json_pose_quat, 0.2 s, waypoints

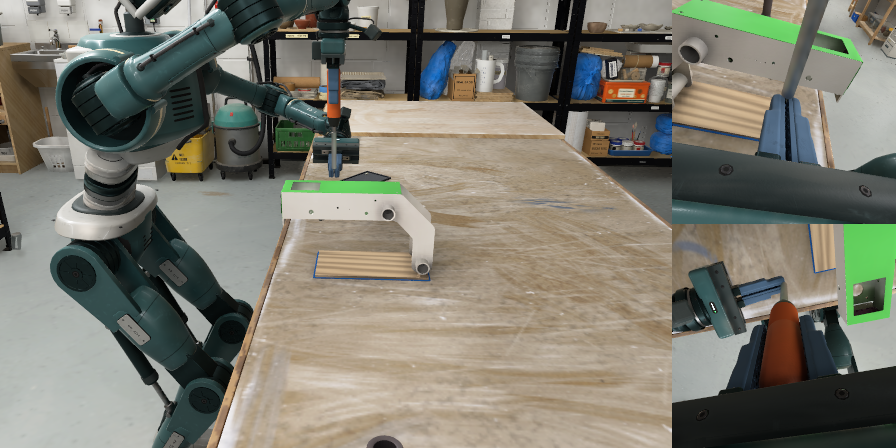R 438 13 336, 0 0 -100, 0 -100 0, 29. L 439 23 165, -1 -97 -23, -100 1 1, 2. Base. Camera 487 -1218 560, -3 92 -39, 100 4 0
{"right": {"position": [0.438, 0.013, 0.336], "rotation": [0.002, 1.000, 0.000, 0.001], "gripper": 0.029}, "left": {"position": [0.439, 0.023, 0.165], "rotation": [0.442, 0.555, -0.555, 0.434], "gripper": 0.002}, "base": [0.000, 0.000, 0.000]}

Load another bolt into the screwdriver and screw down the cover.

{"right": {"position": [0.438, 0.013, 0.337], "gripper": 0.000}, "left": {"rotation": [0.442, 0.554, -0.555, 0.435], "gripper": 0.016}}
